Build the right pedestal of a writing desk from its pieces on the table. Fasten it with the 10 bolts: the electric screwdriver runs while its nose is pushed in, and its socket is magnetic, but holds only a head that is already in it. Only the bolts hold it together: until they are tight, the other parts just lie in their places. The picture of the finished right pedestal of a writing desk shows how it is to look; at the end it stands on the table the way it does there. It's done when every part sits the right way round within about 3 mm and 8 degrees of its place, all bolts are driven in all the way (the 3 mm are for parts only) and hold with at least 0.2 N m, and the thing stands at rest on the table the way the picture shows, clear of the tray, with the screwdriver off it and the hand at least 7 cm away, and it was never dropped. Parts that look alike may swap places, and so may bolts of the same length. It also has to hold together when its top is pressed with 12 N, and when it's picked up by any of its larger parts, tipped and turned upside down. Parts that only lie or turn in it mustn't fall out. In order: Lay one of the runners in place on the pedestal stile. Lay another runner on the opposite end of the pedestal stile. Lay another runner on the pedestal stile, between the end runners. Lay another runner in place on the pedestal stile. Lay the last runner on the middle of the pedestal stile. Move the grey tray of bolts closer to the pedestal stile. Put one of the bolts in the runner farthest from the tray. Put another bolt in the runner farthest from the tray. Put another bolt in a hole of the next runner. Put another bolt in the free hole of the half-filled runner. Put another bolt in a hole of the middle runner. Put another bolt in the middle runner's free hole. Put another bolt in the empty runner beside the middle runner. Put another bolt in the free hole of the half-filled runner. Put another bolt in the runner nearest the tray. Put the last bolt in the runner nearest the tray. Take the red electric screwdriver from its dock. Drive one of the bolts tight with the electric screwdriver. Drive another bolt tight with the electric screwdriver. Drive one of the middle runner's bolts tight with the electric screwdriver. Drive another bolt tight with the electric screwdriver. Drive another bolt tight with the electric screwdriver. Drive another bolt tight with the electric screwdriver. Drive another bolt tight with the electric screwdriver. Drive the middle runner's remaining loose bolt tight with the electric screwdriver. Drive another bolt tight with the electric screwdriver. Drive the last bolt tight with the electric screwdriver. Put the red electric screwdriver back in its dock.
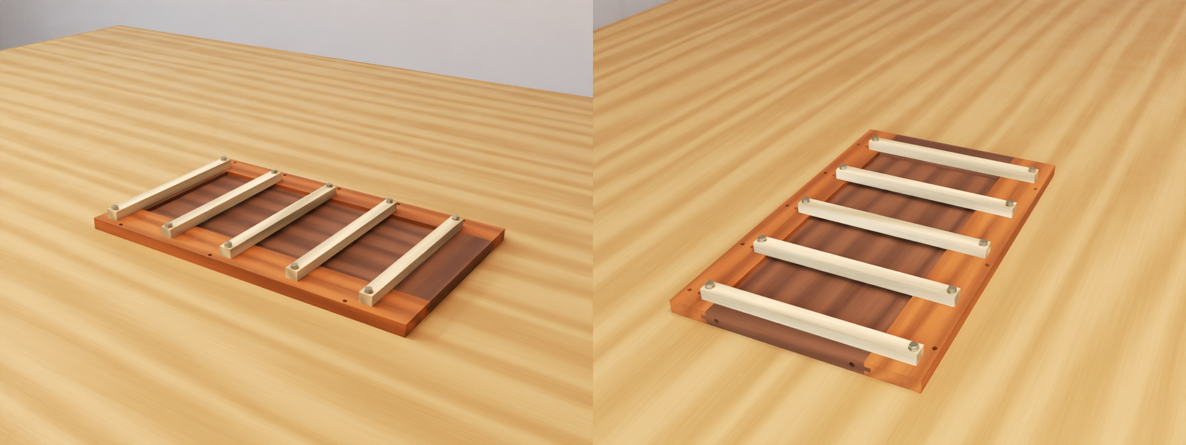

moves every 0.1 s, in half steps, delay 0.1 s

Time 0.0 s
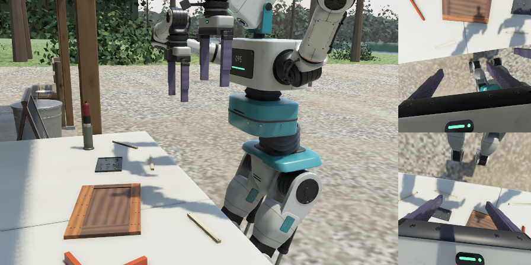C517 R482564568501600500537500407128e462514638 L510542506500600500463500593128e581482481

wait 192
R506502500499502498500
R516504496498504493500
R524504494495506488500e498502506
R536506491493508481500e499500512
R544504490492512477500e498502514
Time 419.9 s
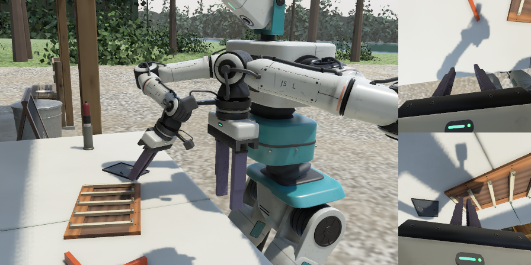C517 R449619519450586507458483411010e454546577 L516591421500600500463500593056e584537392

R458490561467510449500
R458494561467512447500
R455500562470510446500
R455506562470510444500
R458510561472512444500
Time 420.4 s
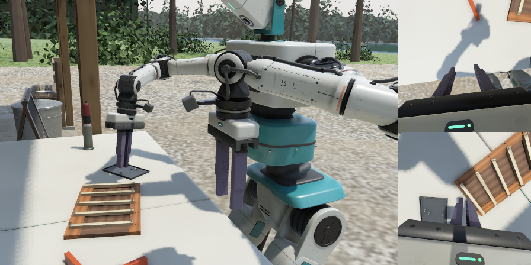C517 R437617535497598481440483422010e463543617 L516591421500600500463500593056e584537392

R461516558475510447500
R464520552476508452500
R472524542480506459500
R477526531486504467500
R486524519493504479500
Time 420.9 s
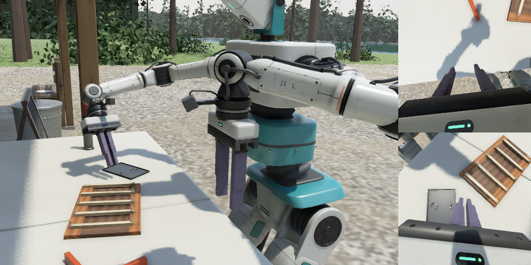C517 R427621549537583458429496430010e465549618 L516591421500600500463500593056e584537392

R493518509498502491500
R497508503
hold
hold
hold
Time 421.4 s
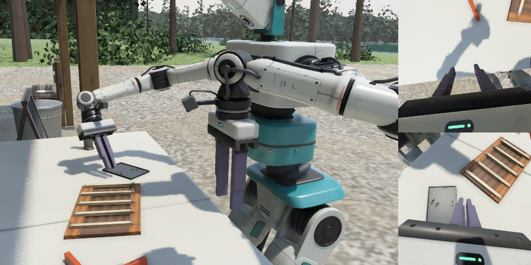C517 R426624551542579456428500431010e463553613 L516591421500600500463500593056e584537392

hold
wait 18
R505502505
R509504511500498500500
R516506517500494500500e504494509
R521506521500490500500
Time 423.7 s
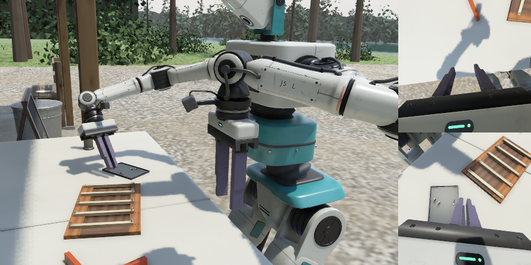C517 R427625552542580457429500430010e463553614 L516591421500600500463500593056e584537392

R525510522500490500500
R523512521500492500500
R517512515500494500500
R510514509
R505514504
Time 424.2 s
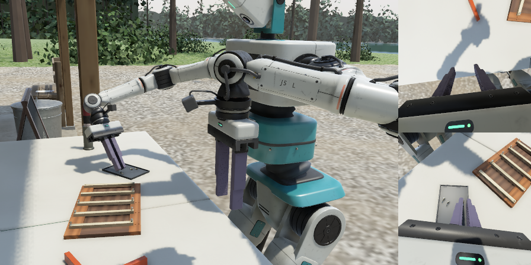C517 R433628557545580460434500425010e466552618 L516591421500600500463500593056e584536392

R500512500
R498510499
R500508500
R500508500500500500500
hold
